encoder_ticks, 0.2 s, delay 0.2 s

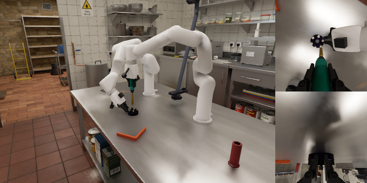R joints 2 32 17 115 38 57 43, 455 -66 35, -42 54 -73, -79 -61 0, 16. L joints 26 10 24 107 -4 64 77, 401 -56 224, 0 0 -100, 44 -90 0, 33. Camera 1022 1076 584, -48 -82 -31, -86 51 -2
2068,2411,2246,3356,2476,2697,2538,16,2346,2156,2317,3264,2005,2782,2927,33

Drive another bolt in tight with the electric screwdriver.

2068,2411,2246,3356,2476,2698,2538,0,2347,2160,2314,3264,2004,2779,2954,0
